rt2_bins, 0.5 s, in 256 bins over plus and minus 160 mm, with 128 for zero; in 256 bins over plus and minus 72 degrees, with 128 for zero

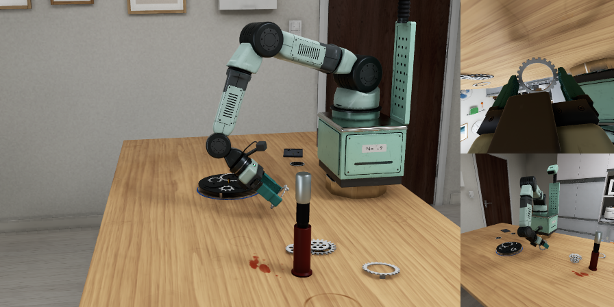R 304 180 61, -73 17 -66, -23 -97 0, 83. Camera 613 1656 594, -11 -96 -26, -99 12 -2

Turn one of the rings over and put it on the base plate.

0 136 119 127 134 150 75 38
